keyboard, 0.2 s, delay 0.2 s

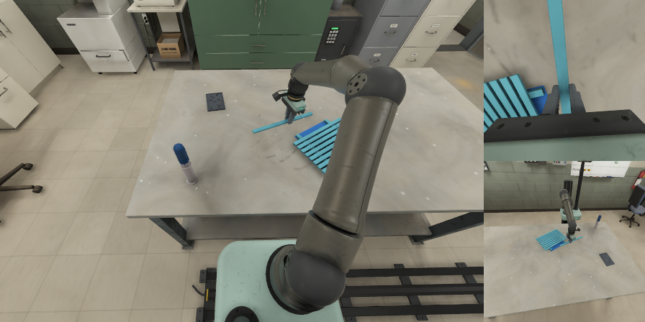R 217 602 657, 0 100 0, -38 0 92, 16. Base. Camera 672, 0 82 57, 100 0 0

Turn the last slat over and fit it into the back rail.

> d43 f4 w6 q5 x16
